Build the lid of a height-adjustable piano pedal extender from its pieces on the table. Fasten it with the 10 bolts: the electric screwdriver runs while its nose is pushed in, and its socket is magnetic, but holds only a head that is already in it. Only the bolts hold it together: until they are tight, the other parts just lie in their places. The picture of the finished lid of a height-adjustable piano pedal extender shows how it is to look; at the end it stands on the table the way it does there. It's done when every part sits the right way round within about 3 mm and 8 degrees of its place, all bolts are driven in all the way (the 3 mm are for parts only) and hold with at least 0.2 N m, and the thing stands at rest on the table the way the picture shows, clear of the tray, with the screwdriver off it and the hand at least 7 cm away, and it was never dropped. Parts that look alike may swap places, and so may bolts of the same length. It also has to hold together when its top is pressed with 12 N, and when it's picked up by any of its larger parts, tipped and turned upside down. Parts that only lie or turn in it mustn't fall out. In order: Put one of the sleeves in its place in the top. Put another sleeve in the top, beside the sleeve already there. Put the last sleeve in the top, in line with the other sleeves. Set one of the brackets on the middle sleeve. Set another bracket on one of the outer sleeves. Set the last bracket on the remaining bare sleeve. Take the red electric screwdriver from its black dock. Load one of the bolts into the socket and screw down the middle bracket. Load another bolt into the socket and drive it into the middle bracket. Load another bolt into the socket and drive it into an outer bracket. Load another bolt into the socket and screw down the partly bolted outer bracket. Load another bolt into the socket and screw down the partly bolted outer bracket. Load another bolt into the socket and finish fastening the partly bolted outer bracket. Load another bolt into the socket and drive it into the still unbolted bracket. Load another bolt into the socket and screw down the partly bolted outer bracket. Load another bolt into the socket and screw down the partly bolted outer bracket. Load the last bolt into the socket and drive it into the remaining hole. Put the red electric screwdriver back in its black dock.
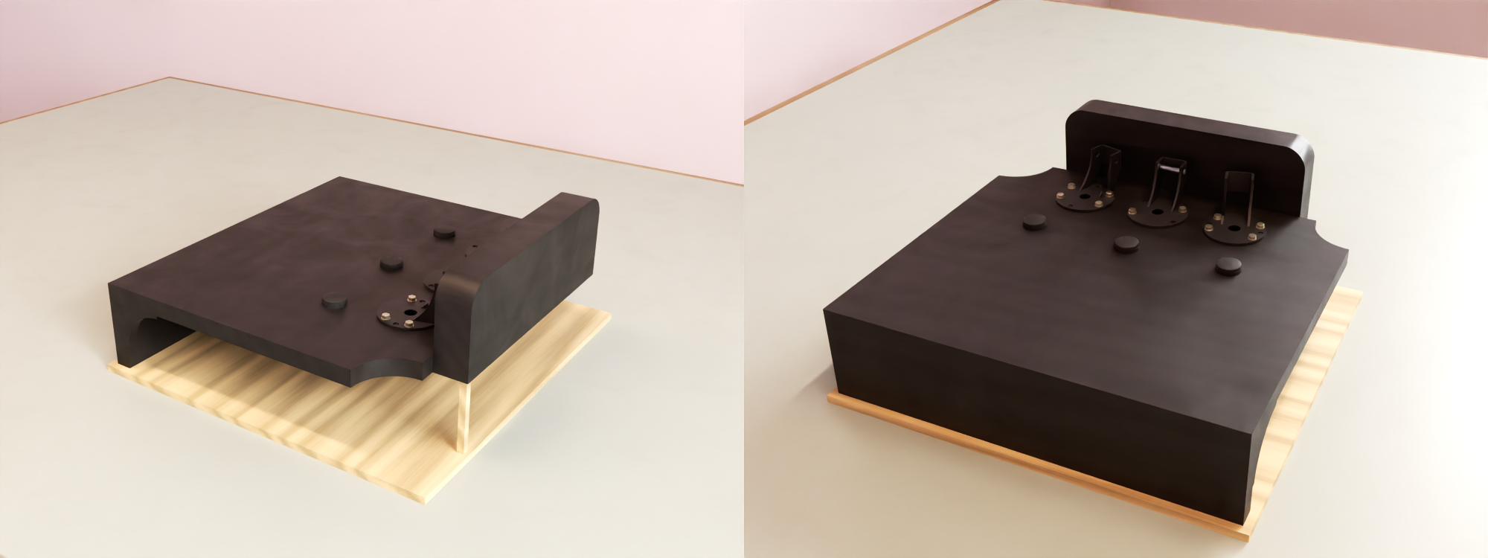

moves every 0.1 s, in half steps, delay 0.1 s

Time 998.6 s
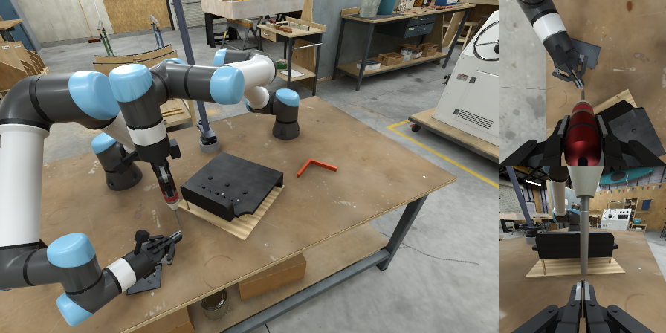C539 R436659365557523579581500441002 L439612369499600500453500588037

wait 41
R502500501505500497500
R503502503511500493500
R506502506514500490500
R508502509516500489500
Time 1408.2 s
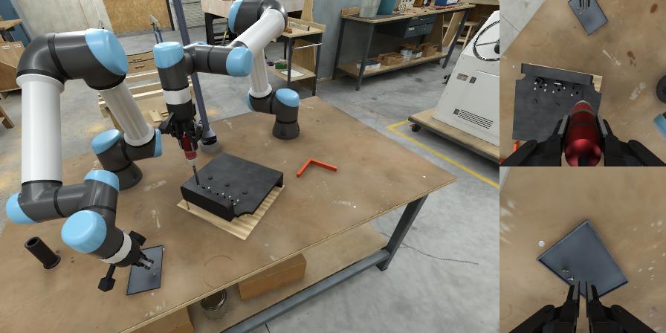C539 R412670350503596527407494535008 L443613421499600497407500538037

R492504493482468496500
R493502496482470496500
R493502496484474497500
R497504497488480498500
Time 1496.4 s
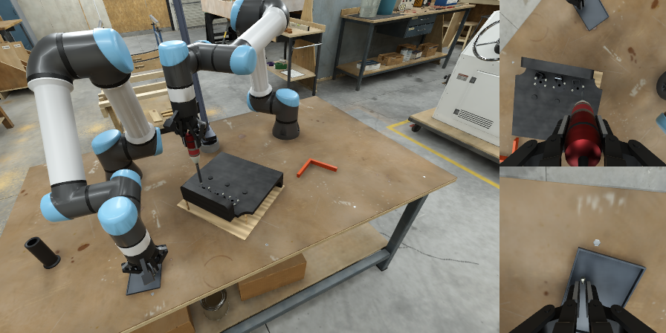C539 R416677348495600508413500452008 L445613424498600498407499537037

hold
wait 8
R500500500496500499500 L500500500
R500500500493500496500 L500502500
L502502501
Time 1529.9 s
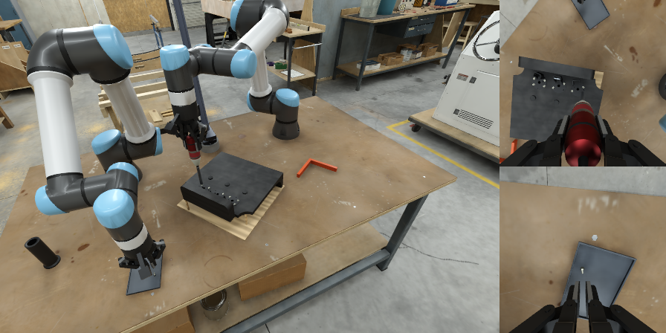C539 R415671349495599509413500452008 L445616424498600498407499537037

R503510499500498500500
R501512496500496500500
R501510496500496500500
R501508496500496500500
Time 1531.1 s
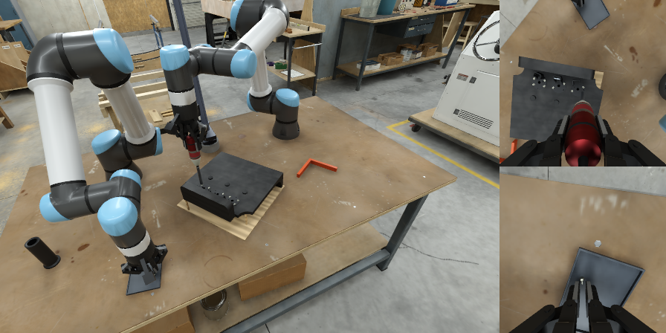C539 R416676348495599509414500448008 L445616424498600498407499537037

R499502502
hold
R500504500
hold
R500500500
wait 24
R501500498496500499500
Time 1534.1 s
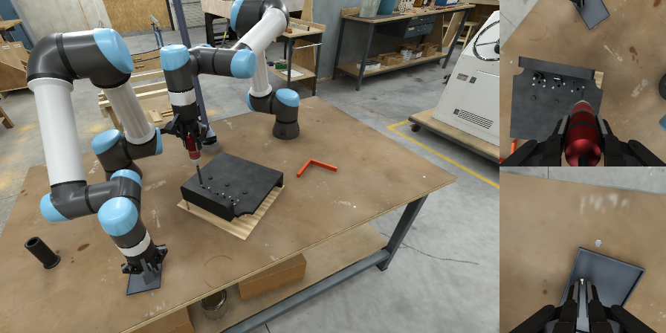C539 R416677348495599509414500448008 L445616424498600498407499537037

R503500499491500495500
hold
hold
hold
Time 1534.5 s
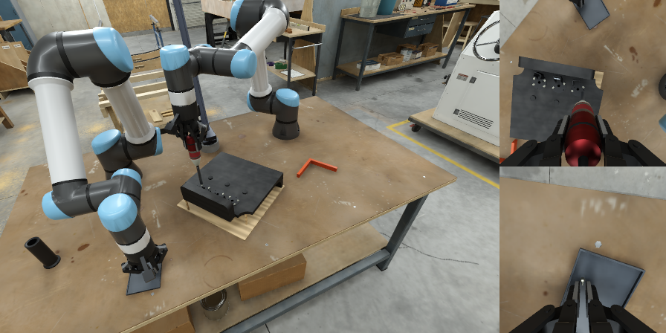C539 R416677348497600505414500448008 L445616424498600498407499537037

hold
hold
hold
R500498500
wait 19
R500502500
hold
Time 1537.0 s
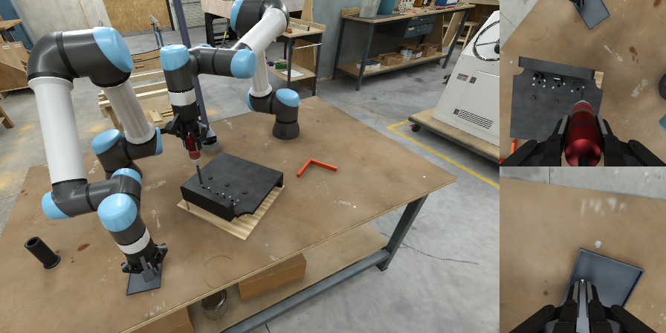C539 R416677348497600505414500448008 L445616424498600498407499537037

R500502500
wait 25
R502498501504500501500
R502498501505500504500
hold
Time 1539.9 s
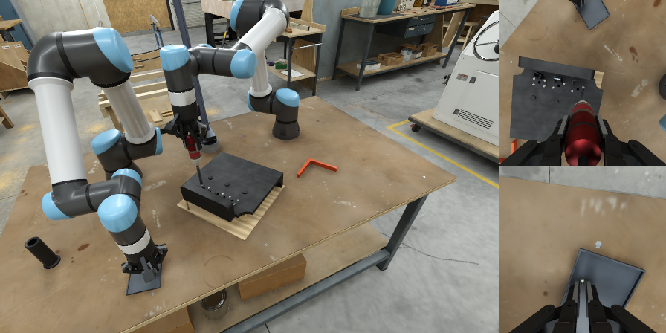C539 R416677348496600506414500448008 L445616424498600498407499537037

hold
hold
hold
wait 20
R500500500500500500492
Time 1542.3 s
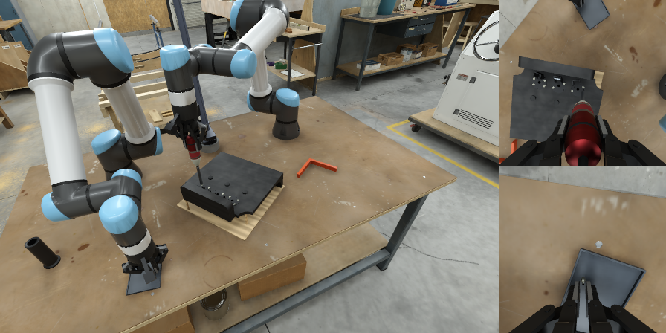C539 R416676348495600507414500448008 L445616424498600498407499537037

hold
hold
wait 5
R500500500500500500506
hold
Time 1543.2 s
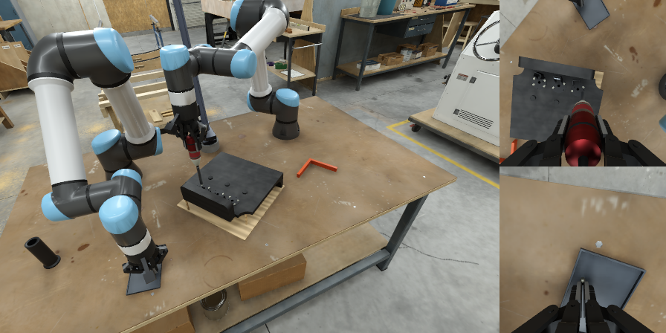C539 R416676348495600507414500448002 L445616424498600498407499537037

hold
hold
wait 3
R500492500
R500480500
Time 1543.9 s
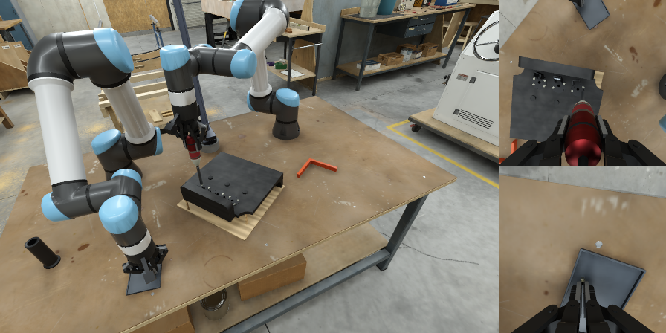C539 R416676348495600507414500448002 L445616424498600498407499537037

R500474500
R500478500
R501484498
hold
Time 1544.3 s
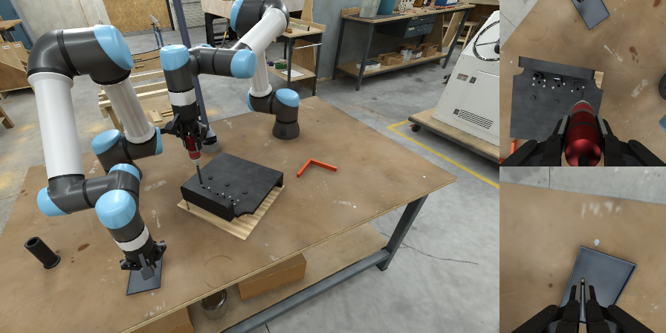C539 R416671348495600507414500448002 L445616424498600498407499537037

hold
hold
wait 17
R500496500501498498500 L500490500
R502484501499496496500 L500474500
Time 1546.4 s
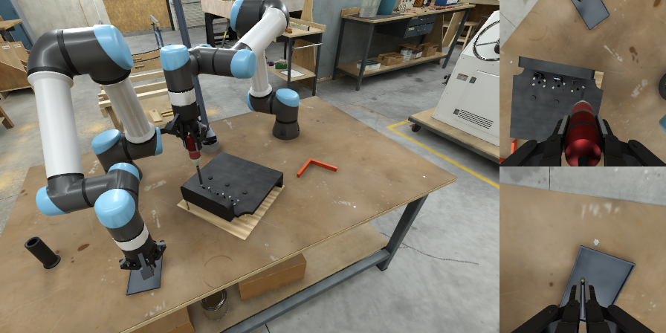C539 R416671348496600507415500448002 L445615424498600498407499537037

R504480501499492489500 L502458494500502500500
R508486502500482481500 L509448484500504500500
R509494505499476477500 L523442468500510500500
R509496505501474473500 L539440445500518500500
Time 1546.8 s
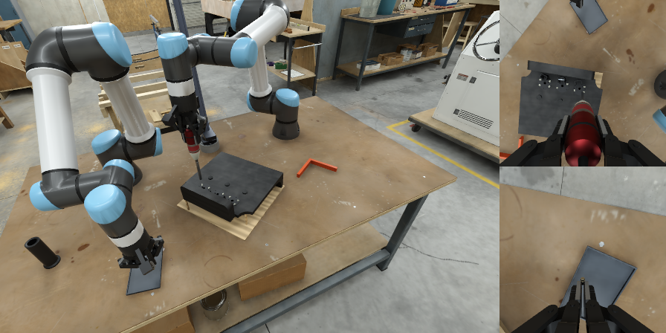C539 R418668349507600507422509438002 L448605420498600497409499541037

R509498505501474471500 L548446425500526500500
R508498507499474470500 L545454414500530500500
R510496508499474472500 L532466409500532500500
R508496507501474473500 L514482406501534498500
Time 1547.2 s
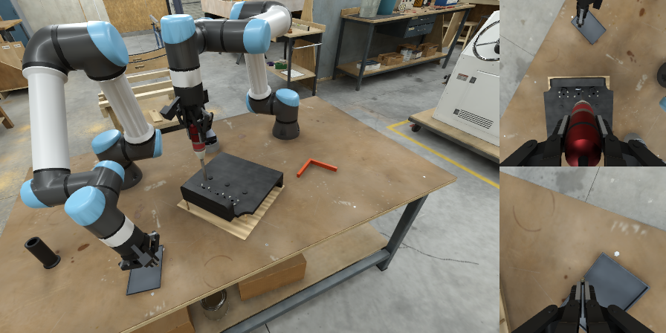C539 R420667350526596509440523424002 L456595403497600498420499560037

R509496505501474473500 L495504406501534498500
R509496505501474471500 L477524410500534500500
R509496503499474470500 L462540418497532501500
R509496505499474470500 L450548429497528501500
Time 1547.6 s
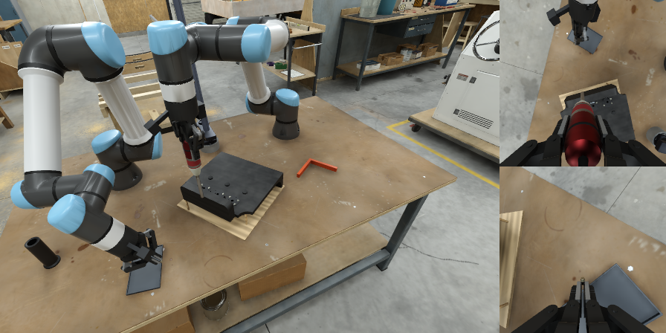C539 R422666351543589516462533414002 L452599383497600499438499578037

R507496504501474473500 L447548438498526499500
R508496507501474473500 L451548450500520500500
R508494507501472471500 L458540461499514502500
R506494506499472470500 L469526473497510501500
